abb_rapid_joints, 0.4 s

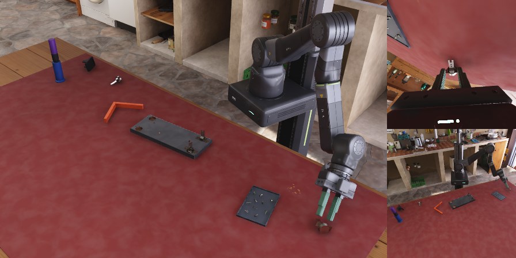R joints -77 64 87 -104 35 102, 314 623 35, 66 37 -66, -74 46 -48, 29. Torso joints 438. Base. Camera 1085 1167 971, -40 -70 -59, -87 50 0
MoveAbsJ [-77.1,63.9,87.3,-103.5,35.2,102.3], vmax, fine, tool0;
g_MoveTo 29.2;
Set_torso [437.7];
Set_base [0.0,0.0,0.0];

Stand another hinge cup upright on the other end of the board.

MoveAbsJ [-75.9,65.9,85.1,-104.8,34.6,102.0], vmax, fine, tool0;
g_MoveTo 20.2;
